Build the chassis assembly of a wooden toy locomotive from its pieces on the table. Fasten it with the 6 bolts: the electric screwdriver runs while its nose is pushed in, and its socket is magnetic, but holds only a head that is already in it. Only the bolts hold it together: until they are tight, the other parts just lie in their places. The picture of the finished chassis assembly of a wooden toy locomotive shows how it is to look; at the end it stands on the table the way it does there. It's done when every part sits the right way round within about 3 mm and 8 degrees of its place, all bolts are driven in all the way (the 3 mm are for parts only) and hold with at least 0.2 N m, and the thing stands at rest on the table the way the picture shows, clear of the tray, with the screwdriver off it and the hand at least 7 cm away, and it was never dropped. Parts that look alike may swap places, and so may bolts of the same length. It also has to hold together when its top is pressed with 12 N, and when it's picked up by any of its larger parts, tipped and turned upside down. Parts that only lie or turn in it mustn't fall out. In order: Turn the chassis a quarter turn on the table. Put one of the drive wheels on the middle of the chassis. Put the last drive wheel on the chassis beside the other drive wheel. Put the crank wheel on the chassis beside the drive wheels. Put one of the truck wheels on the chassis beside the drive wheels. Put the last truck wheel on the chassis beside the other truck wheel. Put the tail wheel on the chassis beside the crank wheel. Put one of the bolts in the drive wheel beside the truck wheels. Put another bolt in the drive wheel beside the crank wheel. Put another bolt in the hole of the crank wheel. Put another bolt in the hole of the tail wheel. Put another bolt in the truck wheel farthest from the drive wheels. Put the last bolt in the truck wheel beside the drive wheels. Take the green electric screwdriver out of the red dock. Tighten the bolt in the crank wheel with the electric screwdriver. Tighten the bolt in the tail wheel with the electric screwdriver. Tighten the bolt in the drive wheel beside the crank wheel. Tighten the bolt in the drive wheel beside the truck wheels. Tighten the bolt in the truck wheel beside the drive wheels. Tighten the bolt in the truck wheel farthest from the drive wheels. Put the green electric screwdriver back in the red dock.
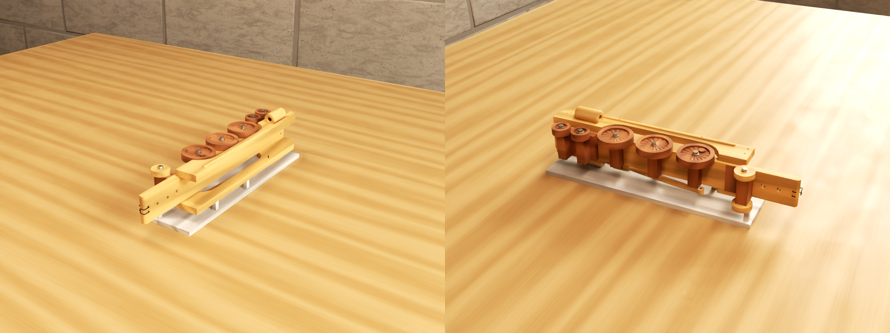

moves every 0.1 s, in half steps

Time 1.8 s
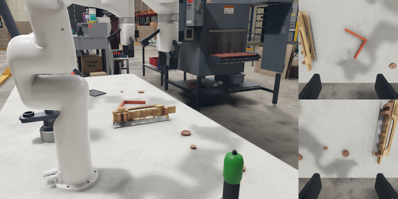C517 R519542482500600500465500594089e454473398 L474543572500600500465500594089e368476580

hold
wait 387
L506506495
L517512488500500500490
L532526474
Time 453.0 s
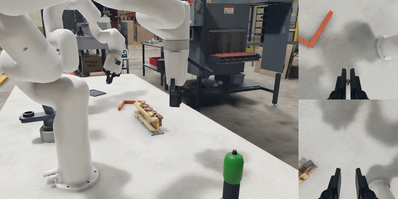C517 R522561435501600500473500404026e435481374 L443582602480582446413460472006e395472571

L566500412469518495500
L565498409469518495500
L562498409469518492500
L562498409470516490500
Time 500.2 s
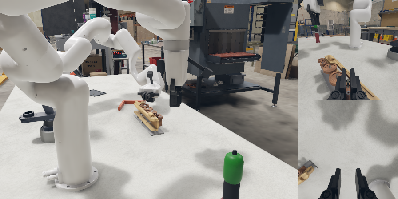C517 R522561435501600500473500404026e435481374 L496586533475499403403500525006e438511605

L498512499500500503500
L498514499
L500512500500500503500
hold
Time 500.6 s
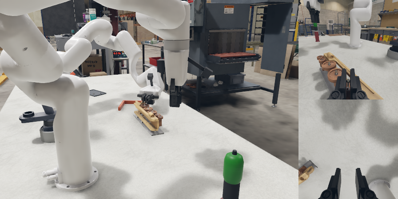C517 R522561435501600500473500404026e435481374 L496589533475499403403498525006e439513606

L502504501
hold
hold
hold
hold
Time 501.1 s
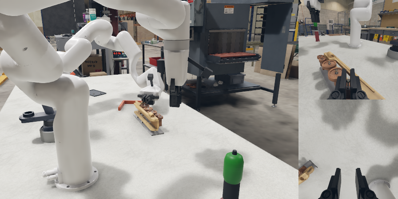C517 R522561435501600500473500404026e435481374 L496589533475499403403498525006e439513606

Le493506512
hold
hold
hold
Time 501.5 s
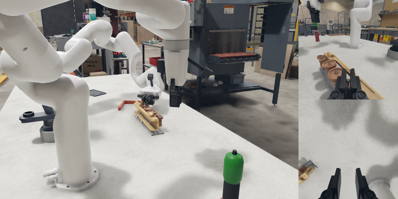C517 R522561435501600500473500404026e435481374 L496589533475499403403498525006e439514607

hold
L500500500
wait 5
L500502500
L500504500
L500504500
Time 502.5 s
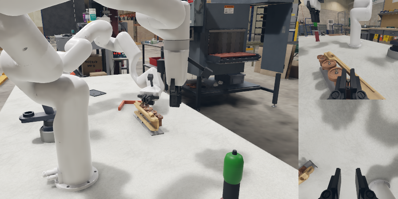C517 R522561435501600500473500404026e435481374 L496589533475499403403498526006e439514607

L500504500
hold
hold
hold
L500502500
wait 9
Le489514522
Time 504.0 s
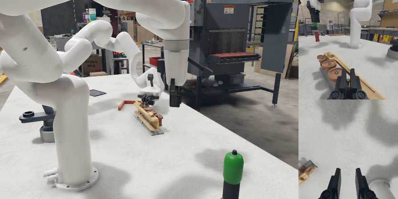C517 R522561435501600500473500404026e435481374 L496589533474499403403498526006e439514607

hold
hold
L500502500
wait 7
L500504500
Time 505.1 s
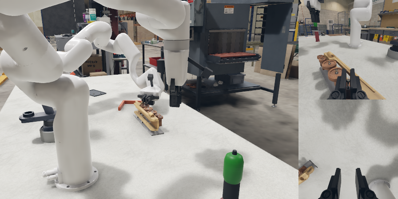C517 R522561435501600500473500404026e435481374 L496589533475499403403498525006e437516610

hold
hold
L499502502
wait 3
L500504500
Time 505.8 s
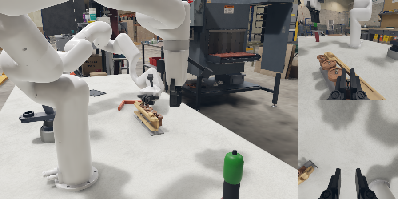C517 R522561435501600500473500404026e435481374 L496589533475499403403498525006e437516610

hold
L500502500
hold
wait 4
Le491512516
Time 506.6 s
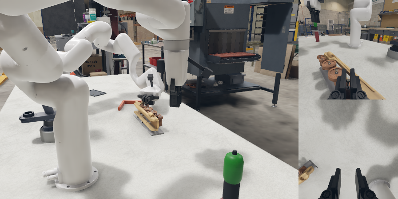C517 R522561435501600500473500404026e435481374 L496589533475499403403498525006e437516610

hold
hold
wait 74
L500500500
L500498503
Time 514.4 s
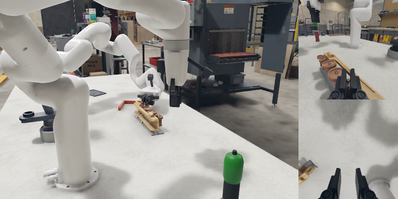C517 R522561435501600500473500404026e435481374 L496589533475499403403498525006e436518612

hold
L500498503
hold
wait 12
L500502500
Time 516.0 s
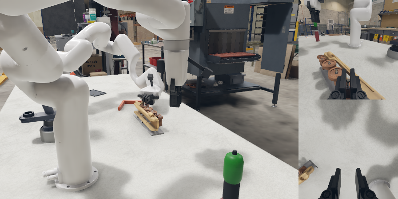C517 R522561435501600500473500404026e435481374 L496589533475499403403498525006e436517612

L500504500
L500504500
L500504500
hold
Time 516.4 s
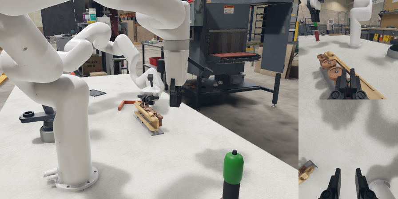C517 R522561435501600500473500404026e435481374 L496590533475499403403498525006e436518612

L500504500
hold
L500504500
hold
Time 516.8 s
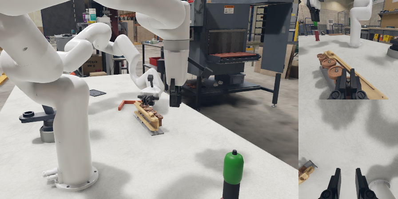C517 R522561435501600500473500404026e435481374 L496591533475499403403498525006e436518612

L500504500
hold
hold
hold
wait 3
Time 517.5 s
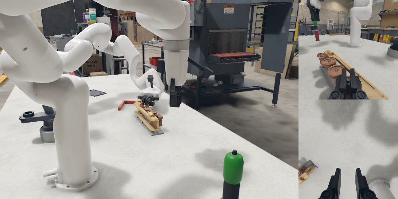C517 R522561435501600500473500404026e435481374 L496591533475499403403498525006e437518612

Le490516517
hold
hold
hold
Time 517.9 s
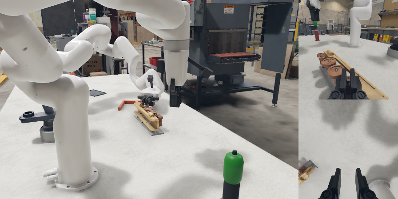C517 R522561435501600500473500404026e435481374 L496591533474499403403498526006e435520615

hold
L500502500
hold
hold
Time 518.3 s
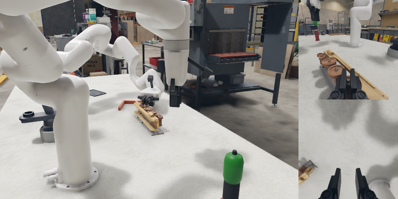C517 R522561435501600500473500404026e435481374 L496591533475499403403498525006e435520615

hold
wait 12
L500500500500500500505
hold
hold
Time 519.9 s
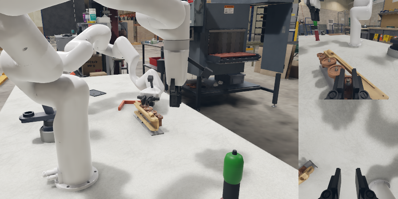C517 R522561435501600500473500404026e435481374 L496591533475499403403498525012e435521615

hold
hold
L500496500
L500492500
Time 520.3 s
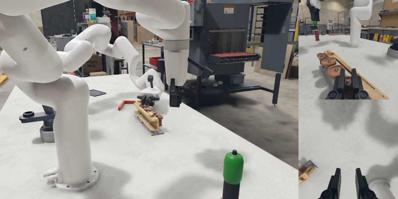C517 R522561435501600500473500404026e435481374 L496591533475499403403498525012e435520615

L500486500
L500482500
L500482500
L500486500
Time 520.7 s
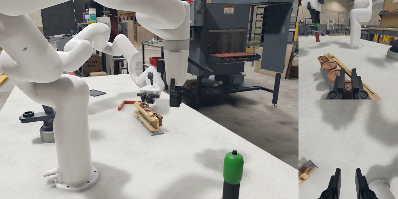C517 R522561435501600500473500404026e435481374 L496588533475499403403498525012e434518614

L500492500
L500496500
hold
hold
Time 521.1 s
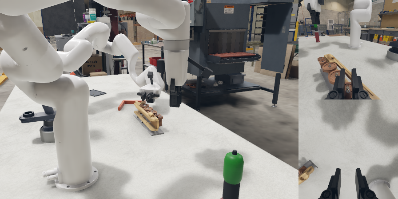C517 R522561435501600500473500404026e435481374 L496587533475499403403498525012e434518614

hold
Le494510511
hold
hold
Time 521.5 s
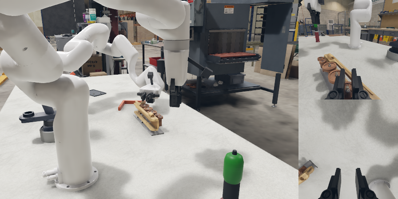C517 R522561435501600500473500404026e435481374 L496587533475499403403498525012e433519616

hold
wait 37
L500498500
L500494500
L496484505498500499500
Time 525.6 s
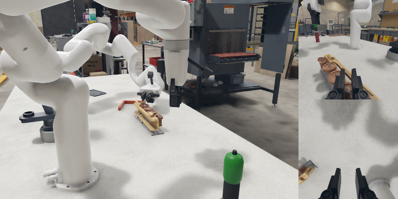C517 R522561435501600500473500404026e435481374 L496586533475499403403498525012e433518616

L488472513494498498500
L475464527488496496500
L459460542484494495500
L447458555480494493500
